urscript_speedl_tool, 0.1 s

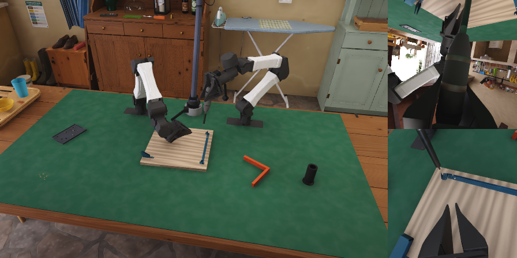R -21 850 1177, 67 70 25, 34 0 -94, 12. L 50 688 1220, -82 33 -47, 49 -3 -87, 35. Camera 916, 0 58 82, 100 0 0

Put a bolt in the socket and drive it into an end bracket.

speedl(in_tool([0.000, 0.000, 0.000, 0.00, 0.00, 0.00]), a=5) # right
rq_move(213) # right
speedl(in_tool([0.121, 0.030, -0.005, -0.19, -0.10, -0.14]), a=5) # left
rq_move(169) # left
